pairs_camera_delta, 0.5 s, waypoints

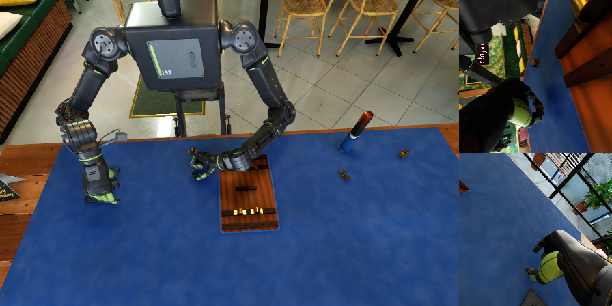R -370 130 747, 3 53 85, 22 82 -52, 23, tips 16 20 124, 15 74 126, 7 43 74, -10 40 66, -21 39 59. L -130 80 885, -62 68 39, 51 72 -46, 7, tips 15 -30 124, 16 -60 125, 7 -45 65, -10 -42 59, -22 -41 53. Base. Camera 824, -2 -53 -85

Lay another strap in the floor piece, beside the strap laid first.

R: rotation rx=-0.1 ry=+0.0 rz=+0.0 grip=+1 thumb thumb_x=+0 thumb_y=+0 thumb_z=+0 index index_x=+0 index_y=+0 index_z=+0 middle middle_x=+0 middle_y=+0 middle_z=+0 ring ring_x=+0 ring_y=+0 ring_z=+0 little little_x=+1 little_y=+0 little_z=-1 | L: position x=+44 y=-28 z=-26 rotation rx=+15.5 ry=+6.5 rz=-25.2 grip=-7 thumb thumb_x=+1 thumb_y=-6 thumb_z=-1 index index_x=+1 index_y=+5 index_z=-2 middle middle_x=+0 middle_y=+0 middle_z=+0 ring ring_x=+0 ring_y=+0 ring_z=+0 little little_x=+1 little_y=+1 little_z=+1 | base forward=+0 left=+0 turn_left=+0.0
